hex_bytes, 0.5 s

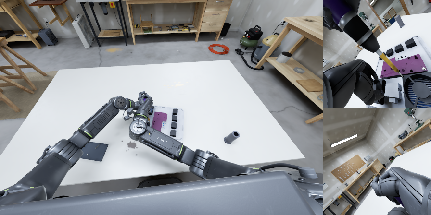R -107 443 405, -51 8 86, 86 -5 51, 0, tips 29 55 85, 17 32 57, 5 30 59, -7 24 57, -18 24 56. L -103 616 404, 16 98 8, -89 18 -43, 2, tips 15 -28 91, 15 -51 91, 5 -36 62, -9 -34 55, -18 -33 50. Base. Head -6 54. Camera 1454, 0 81 59, 100 0 0

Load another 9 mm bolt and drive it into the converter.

7EC7EB7EB800800800FFF80D80A7FD800800800800800800800800800800800800800800800800800800F91800800800800800800800800800800800800800800800800800800800800
